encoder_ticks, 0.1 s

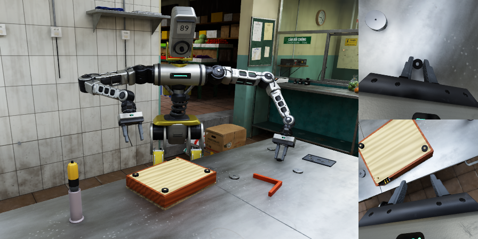R joints 66 72 -80 124 -121 59 38, 441 -248 173, 47 18 -86, 35 -94 0, 61. L joints 36 87 -83 76 -33 37 -95, 338 521 18, 36 -35 -87, -69 -72 0, 26. Torso joints 437. Base. Camera 1701 -193 587, -96 12 -25, 11 99 2
2802,2868,1139,3463,668,2718,2482,61,2453,3038,1109,2914,1675,2469,962,26,437,0,0,2048

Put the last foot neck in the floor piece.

2801,2869,1139,3463,669,2717,2481,61,2460,3057,1113,2948,1651,2462,992,0,437,0,0,2048
